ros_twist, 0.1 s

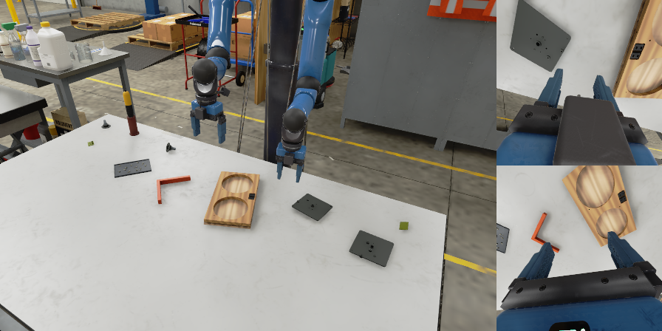R 593 44 251, 0 0 -100, 0 100 0, 94. L 490 307 108, -1 -1 -100, 22 -98 1, 56. Base. Camera 1403 647 791, -73 -40 -55, -49 87 1

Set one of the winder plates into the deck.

right_twist: {linear: {x: 0.000, y: 0.000, z: 0.000}, angular: {x: 0.00, y: 0.00, z: 0.00}}
right_gripper: {position: 0.094}
left_twist: {linear: {x: 0.000, y: 0.000, z: 0.000}, angular: {x: 0.00, y: 0.00, z: 0.00}}
left_gripper: {position: 0.056}
cmd_vel: {linear: {x: 0.014, y: 0.218}, angular: {z: 0.00}}
